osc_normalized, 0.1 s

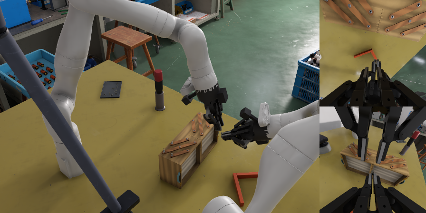R 421 -113 176, -29 82 -50, 90 42 16, 3. L 396 -81 234, 11 -31 -95, 94 34 0, 20. Camera -348 -544 945, 57 56 -60, 68 -73 -4

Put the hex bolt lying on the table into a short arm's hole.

[-0.021, -0.001, 0.015, 0.004, 0.057, -0.036, 0.91, 0.000, 0.000, 0.000, 0.000, 0.000, 0.000, 0.53]
